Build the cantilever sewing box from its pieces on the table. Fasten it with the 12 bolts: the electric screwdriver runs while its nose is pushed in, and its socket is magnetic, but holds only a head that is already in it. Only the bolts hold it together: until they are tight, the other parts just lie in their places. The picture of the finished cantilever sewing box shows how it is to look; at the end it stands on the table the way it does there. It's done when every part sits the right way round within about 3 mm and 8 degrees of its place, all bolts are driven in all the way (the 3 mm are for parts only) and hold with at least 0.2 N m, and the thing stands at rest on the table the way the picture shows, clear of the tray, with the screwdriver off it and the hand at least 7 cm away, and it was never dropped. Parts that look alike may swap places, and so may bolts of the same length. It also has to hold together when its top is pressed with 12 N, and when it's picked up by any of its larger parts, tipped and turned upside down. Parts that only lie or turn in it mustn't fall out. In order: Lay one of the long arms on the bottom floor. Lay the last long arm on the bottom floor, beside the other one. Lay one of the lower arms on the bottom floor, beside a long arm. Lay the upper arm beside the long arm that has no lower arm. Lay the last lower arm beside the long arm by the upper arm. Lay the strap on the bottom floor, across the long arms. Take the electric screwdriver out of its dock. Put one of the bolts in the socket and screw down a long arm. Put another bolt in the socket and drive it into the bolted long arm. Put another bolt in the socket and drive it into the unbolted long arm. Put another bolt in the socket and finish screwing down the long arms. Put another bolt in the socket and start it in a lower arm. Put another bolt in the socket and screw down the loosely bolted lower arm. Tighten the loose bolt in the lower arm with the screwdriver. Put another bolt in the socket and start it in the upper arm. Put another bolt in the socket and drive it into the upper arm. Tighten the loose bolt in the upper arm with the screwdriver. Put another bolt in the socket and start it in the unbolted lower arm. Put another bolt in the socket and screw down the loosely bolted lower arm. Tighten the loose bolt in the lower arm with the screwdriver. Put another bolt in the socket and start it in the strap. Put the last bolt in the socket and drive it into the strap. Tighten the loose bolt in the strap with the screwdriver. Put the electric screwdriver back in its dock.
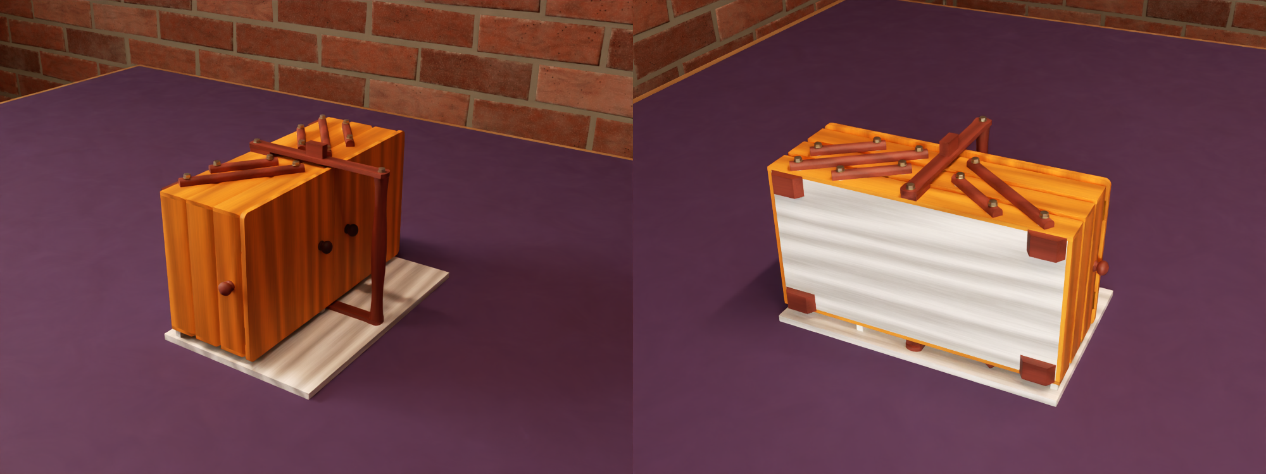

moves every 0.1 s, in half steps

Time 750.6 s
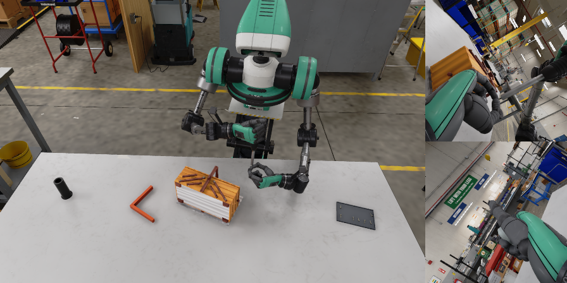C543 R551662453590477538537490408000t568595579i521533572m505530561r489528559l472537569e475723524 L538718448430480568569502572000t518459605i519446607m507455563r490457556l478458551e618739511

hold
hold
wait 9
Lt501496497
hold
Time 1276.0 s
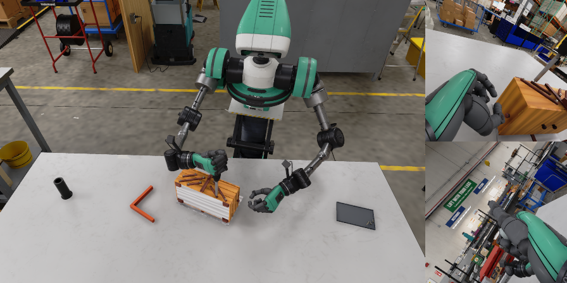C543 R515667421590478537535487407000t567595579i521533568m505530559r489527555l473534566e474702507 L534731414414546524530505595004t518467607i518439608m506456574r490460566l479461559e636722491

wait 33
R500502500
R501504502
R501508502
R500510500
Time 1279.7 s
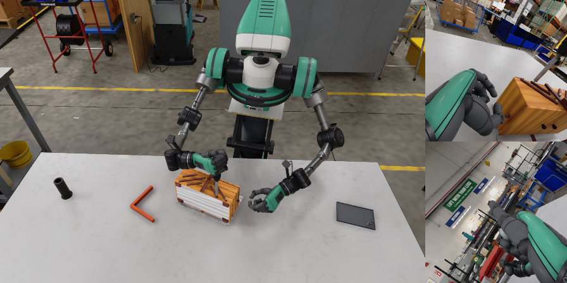C543 R516668421590479537535487407000t568594579i521533568m505530559r489527555l473534566e473703507 L534731414414546524530505595004t518467607i518439608m506456574r490460566l479461559e636722491

R500510500
hold
R499508498
hold
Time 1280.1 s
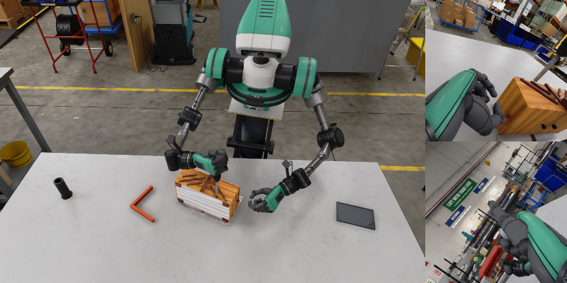C543 R516668421590479537535486407000t568594579i521533568m505530559r489528555l473534566e474703507 L534731414414546524530505595004t518467607i518439608m506456574r490460566l479461559e636722491

hold
hold
R499508498
hold
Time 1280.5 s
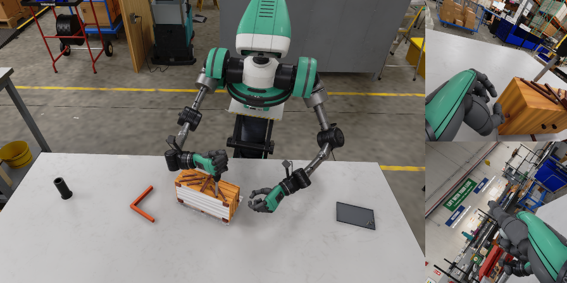C543 R516668421590479537535486407000t568594579i521533568m505530559r489527555l473534566e474703507 L534731414414546524530505595004t518467607i518439608m506456574r490460566l479461559e636722491

R499504498
R499502498
R499500498
R499498498
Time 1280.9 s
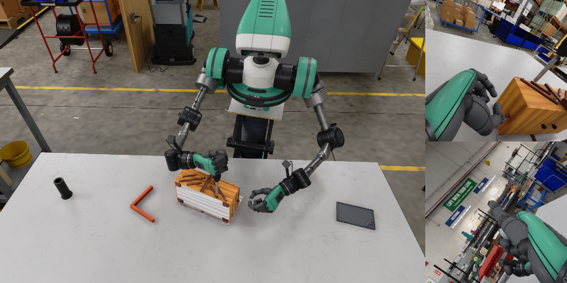C543 R516668421590479537535487407000t568594579i521533568m505530559r489527555l473534566e474703507 L534731414414546524530505595004t518467607i518439608m506456574r490460566l479461559e636722491

hold
hold
hold
hold
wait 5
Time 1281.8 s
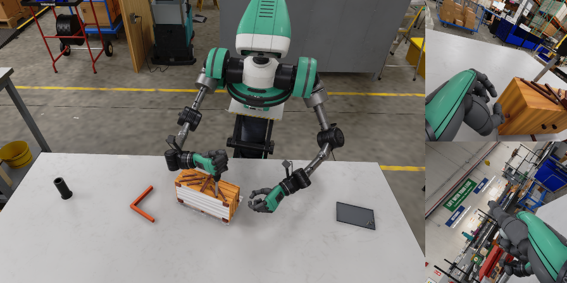C543 R516668421590479537535487407000t568594579i521533568m505530559r489527555l473534566e474703507 L534731414414546524530505595004t518467607i518439608m506456574r490460566l479461559e636722491

hold
hold
hold
hold
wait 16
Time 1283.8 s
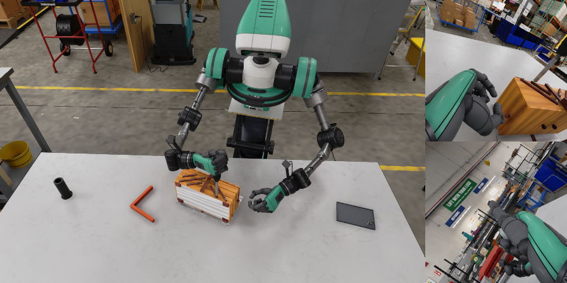C543 R516668421590479537535487407000t568594579i521533568m505530559r489527555l473534566e474703507 L534731414414546524530505595004t518467607i518439608m506456574r490460566l479461559e636722491

hold
hold
hold
hold
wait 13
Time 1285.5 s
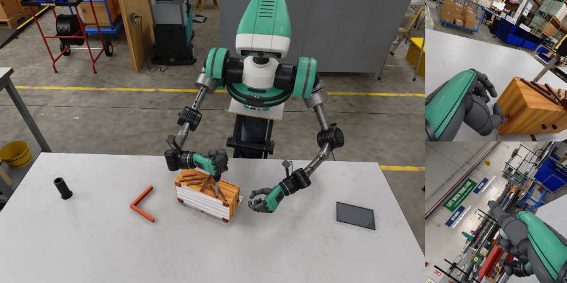C543 R516668421590479537535487407000t568594579i521533568m505530559r489527555l473534566e474703507 L534731414414546524530505595004t518467607i518439608m506456574r490460566l479461559e636722491

hold
hold
hold
hold
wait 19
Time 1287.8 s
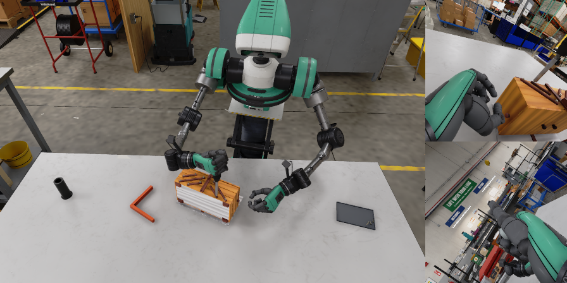C543 R516668421590479537535487407000t568594579i521533568m505530559r489527555l473534566e474703507 L534731414414546524530505595004t518467607i518439608m506456574r490460566l479461559e636722491

hold
hold
hold
hold
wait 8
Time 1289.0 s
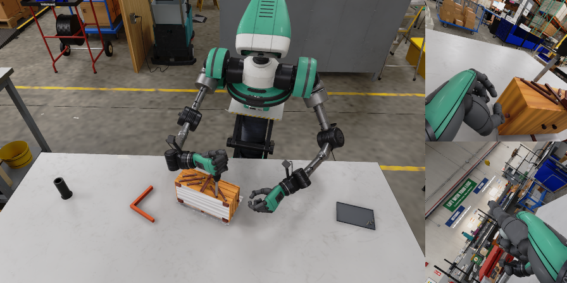C543 R516668421590479537535487407000t568594579i521533568m505530559r489527555l473534566e474703507 L534731414414546524530505595004t518467607i518439608m506456574r490460566l479461559e636722491

hold
hold
hold
hold
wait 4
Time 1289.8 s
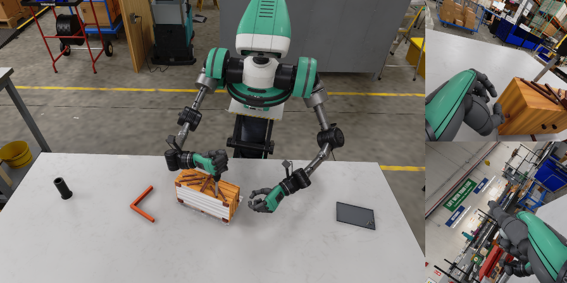C543 R516668421590479537535487407000t568594579i521533568m505530559r489527555l473534566e474703507 L534731414414546524530505595004t518467607i518439608m506456574r490460566l479461559e636722491

hold
hold
hold
hold
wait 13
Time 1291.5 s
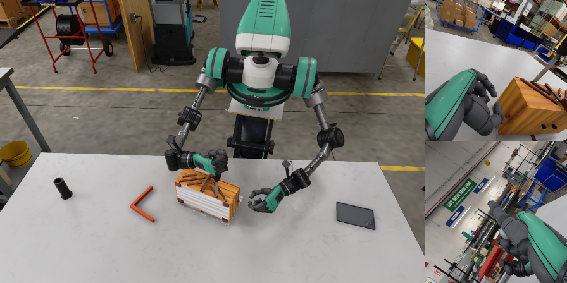C543 R516668421590479537535487407000t568594579i521533568m505530559r489527555l473534566e474703507 L534731414414546524530505595004t518467607i518439608m506456574r490460566l479461559e636722491

hold
hold
hold
hold
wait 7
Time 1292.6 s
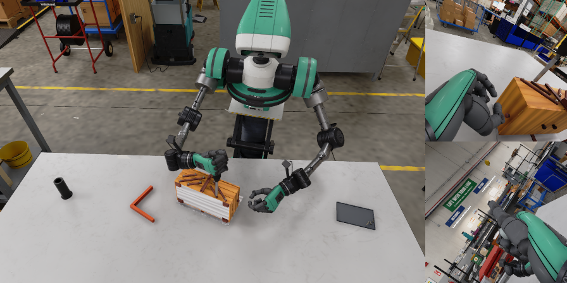C543 R516668421590479537535487407000t568594579i521533568m505530559r489527555l473534566e474703507 L534731414414546524530505595004t518467607i518439608m506456574r490460566l479461559e636722491

hold
hold
hold
hold
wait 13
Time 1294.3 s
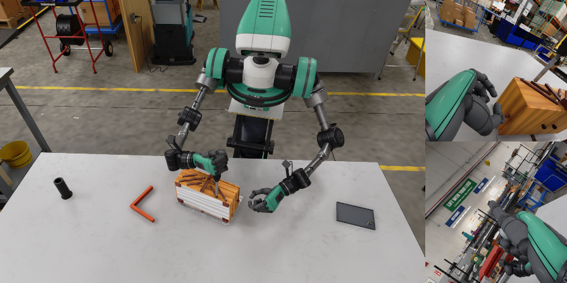C543 R516668421590479537535487407000t568594579i521533568m505530559r489527555l473534566e474703507 L534731414414546524530505595004t518467607i518439608m506456574r490460566l479461559e636722491

hold
hold
hold
hold
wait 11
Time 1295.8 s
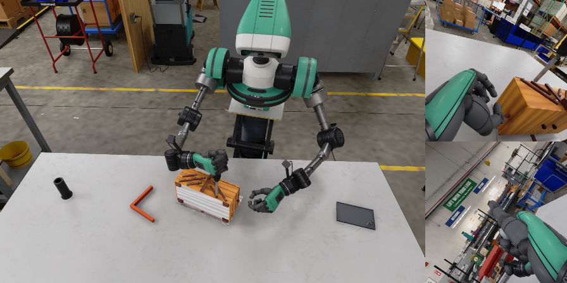C543 R516668421590479537535487407000t568594579i521533568m505530559r489527555l473534566e474703507 L534731414414546524530505595004t518467607i518439608m506456574r490460566l479461559e636722491

hold
hold
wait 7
L500498500e481518512
Le460536522
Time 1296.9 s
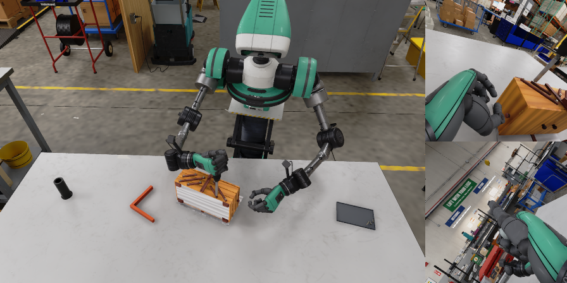C543 R516668421590479537535487407000t568594579i521533568m505530559r489527555l473534566e474703507 L534731414414546524530505595004t518467607i518439608m506456574r490460566l479461559e634724491

Le445544529
Le439542531
Le433536529
Le431530529
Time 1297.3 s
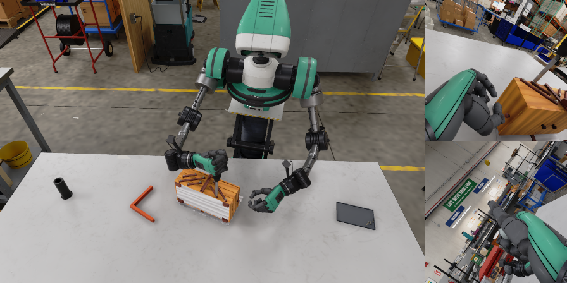C543 R516668421590479537535487407000t568594579i521533568m505530559r489527555l473534566e474703507 L534731414414546524530505595004t518467607i518439608m506456574r490460566l479461559e622732498

Le427524526
Le424520526
Le441512518
hold
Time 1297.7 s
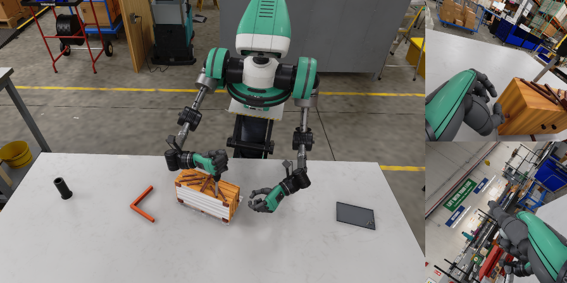C543 R516668421590479537535487407000t568594579i521533568m505530559r489527555l473534566e474703507 L534731414414545524530505595004t518467607i518439608m506456574r490460566l479461559e608736502

L500500500
R500500500
hold
hold
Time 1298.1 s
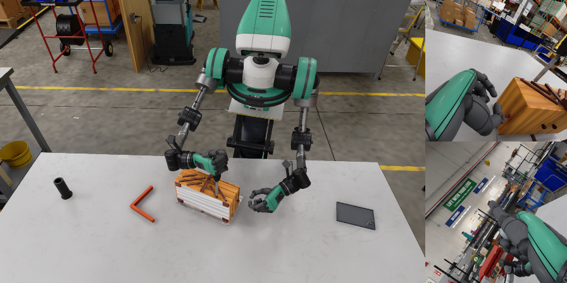C543 R516668421590479537535487407000t568594579i521533568m505530559r489527555l473534566e474703507 L534731414414546524530505595004t518467607i518439608m506456574r490460566l479461559e607736502

hold
hold
Lt500501500i500499501
Lt500506507i498492509
Lt500520516i497477516
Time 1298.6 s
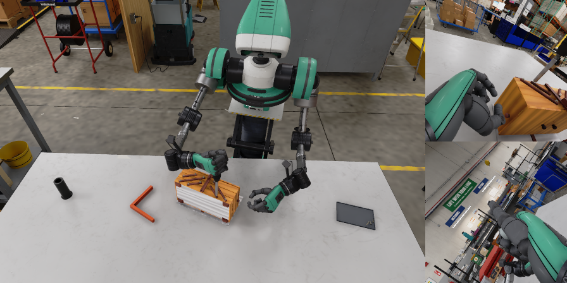C543 R516668421590479537535487407000t568594579i521533568m505530559r489527555l473534566e474703507 L534731414414546524530505595011t518471611i517433615m506456574r490460566l479461559e607736502

Lt499532517i497463514
Lt498536508i499467505
Lt498525501
Lt498513498i500494498
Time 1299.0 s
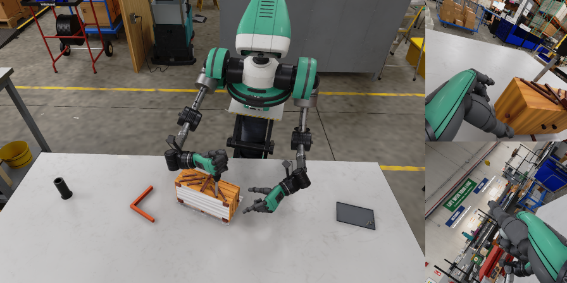C543 R516668421590479537535487407000t568594579i521533568m505530559r489527555l473534566e474703507 L534731414414546524530505595068t516510624i515399625m506456574r490460566l479461559e607736502

Li500496499
hold
hold
hold
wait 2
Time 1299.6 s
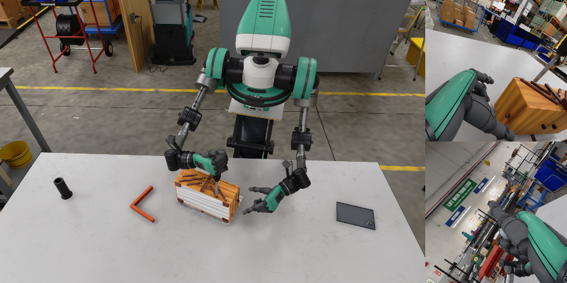C543 R516668421590479537535487407000t568594579i521533568m505530559r489527555l473534566e474703507 L534731414414546524530505595072t515512623i515395624m506456574r490460566l479461559e607736502

L508496498
L520490495t500496501i500501500e530494491
R500498500 L531488490501496497500t500495501e549492488
R502496499 L539492488499492494500t500495501i500506501e556490489
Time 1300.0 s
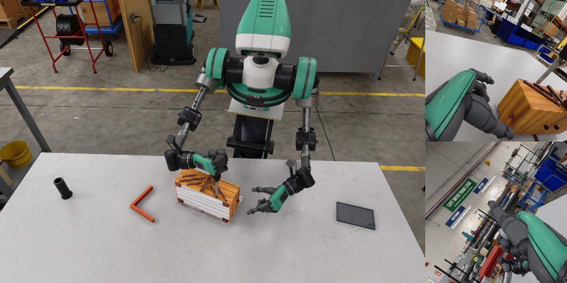C543 R516668421590479537535487407000t568594579i521533568m505530559r489527555l473534566e474703507 L538729412415547523528505596067t515508624i515396624m506456574r490460566l479461559e612735501

R500490500 L538498489500490493500t500496501i500507502
R501484502 L536502490499490491500t500487502i500516503m500500498r500500499l500500499
R499480503 L534504491499490491500t500474502i501526502m500500497r500500497l501500497
R500484504 L534504491499490491500t501462499i502537498m500500497
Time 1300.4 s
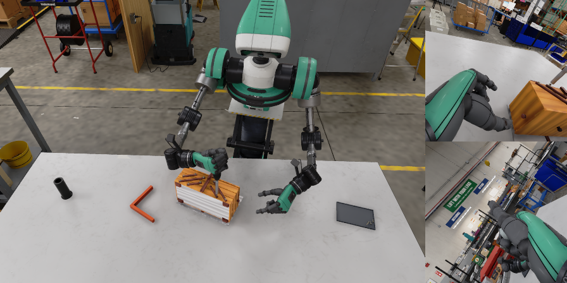C543 R516665421590478537535487407000t568594579i521533568m505530559r489527555l473534566e474702507 L546730410416552516521504598035t515488626i516420627m506456572r490460564l479461558e619735501

R502484503 L534504491499490491500t502466496i503532495m500500497r500500497l501499497
R505480504 L533502489499490491500t500502499i499496499m500501500r500500499l500500499
R520476518 L533502489499490491500t499511500i498487501m500500502r500500502l500500502
R539478537 L533502489499490491500t499510500i498489501r500501503l500500502
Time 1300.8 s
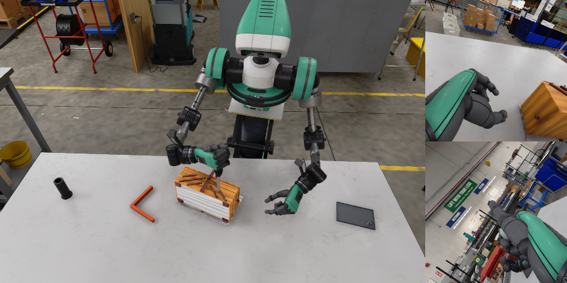C543 R518662423590478537535487407000t568594579i521533568m505530559r489527555l473534566e473703507 L553731407419557510514503599022t515479625i515427626m506457572r490460563l479461557e622734502

R559480553 L534502491499490491500t499502500i499498500m500500502r500500502l500500502
R567478562500498500500e489542532 L534504491499490491500t500496500i500502500m500500502r500500502l500500502
R570476565 L537504491499488491500t500496500
R573478565 L540504489498488489500t501488498i501510498m500500499r500499500l500499500
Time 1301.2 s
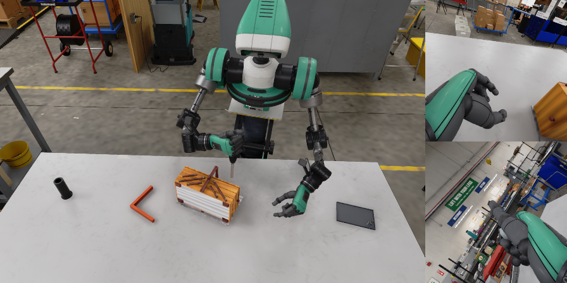C543 R532657436590478538536487407000t568594579i521533568m505530559r489527555l473534566e471711514 L561732405422563503506503600018t515475625i515428626m506457574r490460566l479461559e625734502

R573476565498498501500 L545502489500486488500t502477494i503522494m500500497r500500497l500500498
R573478565 L548504487500486488500t503467487i504532487m500500497l500500497
R568478561498498501500 L558506488501484486500t503471486i504528487m500500497r500500497l501500497
R561480557e493508511 L568506489501482483500t503475486i502523487m500500497r500500497
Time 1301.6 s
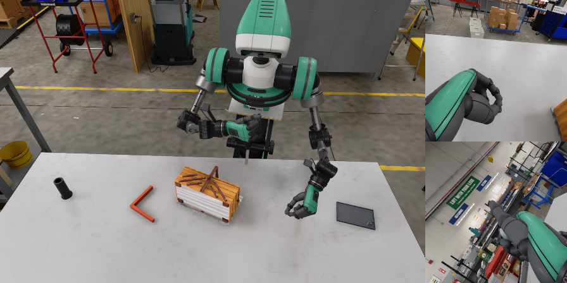C543 R547653449589478539537487408000t568594579i521533568m505530559r489527555l473534566e471716518 L572734402429570495496503600000t516455619i520447621m506457570r490460562l479460556e630734503

R543488544 L581506487503478482500t503481491i500518491m500500497r500500497l501499498
R526498526 L593508487503476482500t505474485i503526485m500500497r500500497l500500498
R511504510 L601510489505476481500t506472484i505528484m500500497r500500497l500500498
R504502502 L602508491505476481500t507470482i506529482m500500497r500499497l500500498
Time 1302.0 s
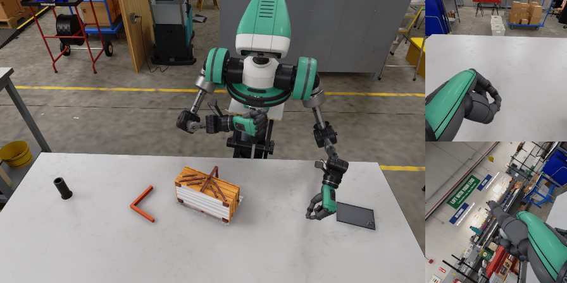C543 R552653453590478539537487408000t568594579i521533568m505530559r489527555l473534566e470718520 L592736399440579486479502598000t513455620i518448622m506457566r491460559l479460553e636732505

L603506495506476480500t508470482i506529481m500500497l500499498
L602506498506476480500t508469482i506530481m500499498
L602508501506478480500m500499498r499499499l500499499
L602510505507478481500i506531480m500499499l500499499
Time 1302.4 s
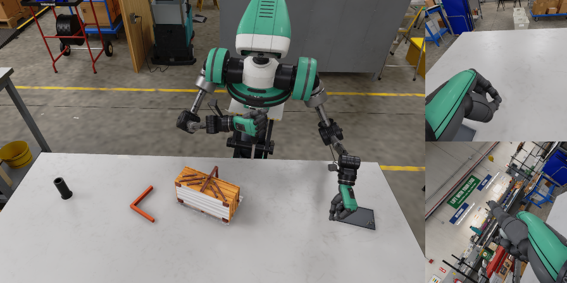C543 R552653453589478539537487408000t568594579i521533568m505530559r489527555l473534566e470718520 L614738398454587481463501593000t510453619i518449622m506456563r490459557l479459552e643730508

L601510511510476482500t510470481m500499499r499499499
L597514516510476482500i506530479r500498499
L596514518510476482500t510478487i503515490
L597514520513476483500
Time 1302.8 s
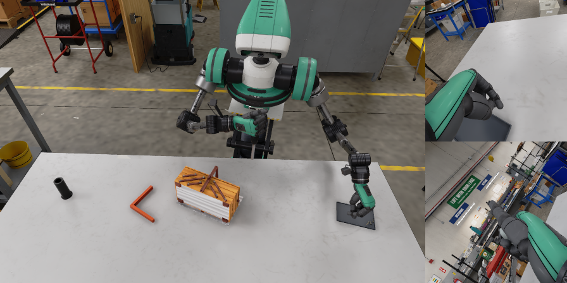C543 R552653453589478539537487408000t568594579i521533568m505530559r489527555l473534566e470718520 L635741402469593481448500585000t509442615i520466614m506454562r490457556l478458551e649728511

L597512520513478483500t510480488
L598514522511478484500i502510493
L590520520509478485500t509484490e525484513
L576524517509482488500t508484490
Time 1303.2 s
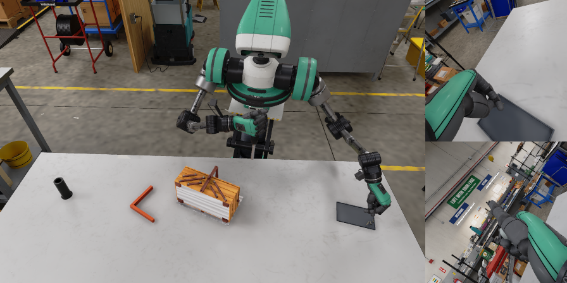C543 R552653453589478539537487408000t568594579i521533568m505530559r489527555l473534566e470718520 L655745406482597484435500576000t511440614i520468613m506453563r490457556l478458551e654725514

L550528509506488491500
L521530504
L503522501
hold
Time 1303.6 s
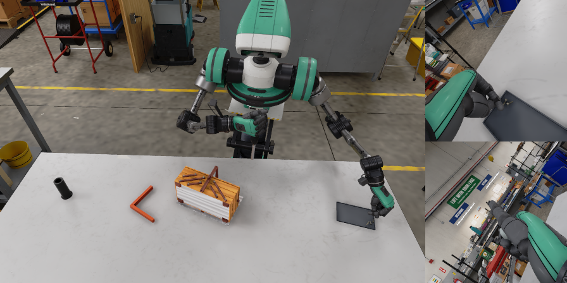C543 R552653453589478539537487408000t568594579i521533568m505530559r489527555l473534566e471717520 L660750407485598486433500574000t511440614i521468613m506453563r490457556l478458551e655725515

hold
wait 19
L499500498
L495506496502496499500
L490510492502494499500
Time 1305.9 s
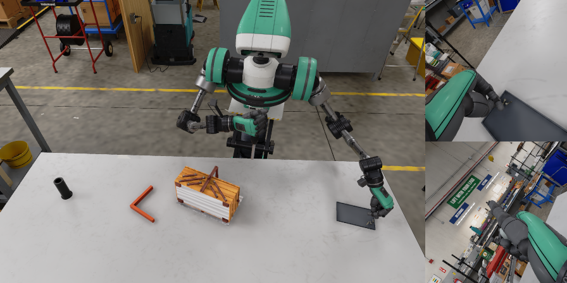C543 R552653453589478539537487408000t568594579i521533568m505530559r489527555l473534566e471717520 L659751406485598486431500573000t511440614i521468613m506453564r490457556l478458551e654725514

L486514490500492500500
L485518488500490500500
L486516490499492498500
L490514492499494498500
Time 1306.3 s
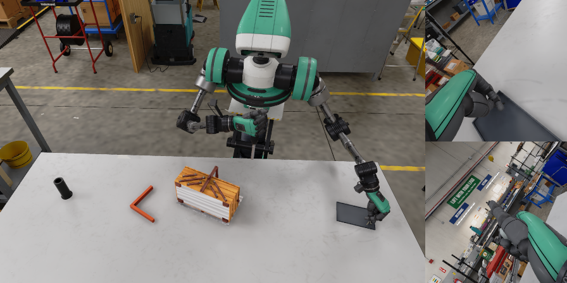C543 R552653453589478539537487408000t568594579i521533568m505530559r489527555l473534566e470717520 L656754404487598485427501569000t511440614i521468613m506453564r490457556l478458551e652726512

L495512496
L497508499500496500500
L502504503500490500500
L504502507498480501500
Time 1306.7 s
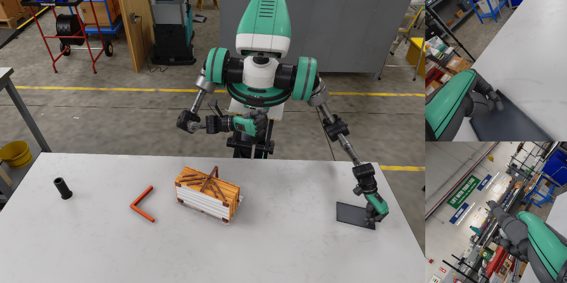C543 R552653453589478539537487408000t568594579i521533568m505530559r489527555l473534566e471717520 L656756404488598484424501564000t511440614i521468613m506453564r490457556l478458551e650727511

L502500508500468500500
L502498508500462500500
L502498508500460500500
L502498508500458500500
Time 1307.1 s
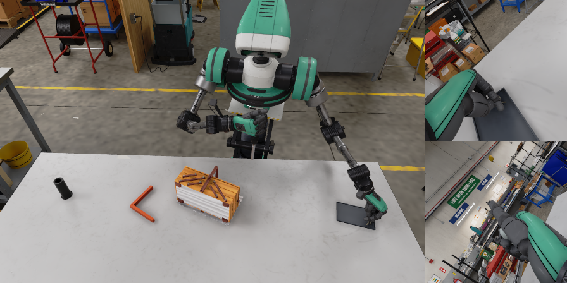C543 R552653453589478539537487408000t568594579i521533568m505530559r489527555l473534566e471717520 L657756405492598481409500542000t511440614i521468613m506453564r490457556l478458551e646729509

L500500507500458500500
L500500507502458499500
L499500506502458499500t507485491
L499498506500458500500
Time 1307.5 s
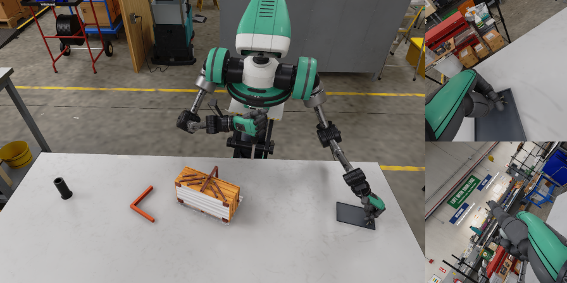C543 R552653453589478539537487408000t568594579i521533568m505530559r489527555l473534566e471717520 L657756406498598479401500512000t511440614i521468613m506453564r490457556l478458551e639729504

L497500507500458500500e478494471
L498498508500458500500m501502499
L500498507502458499500
L497500507502462499500
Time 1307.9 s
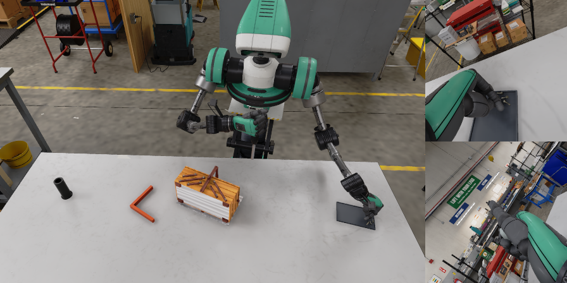C543 R552653453589478539537487408000t568594579i521533568m505530559r489527555l473534566e470717520 L657756408503598480401500485000t511440614i521468613m506452564r490457556l478458551e634728497

L495500508500472500500
L495500508500482500500
L498498508500490500500
L497498511
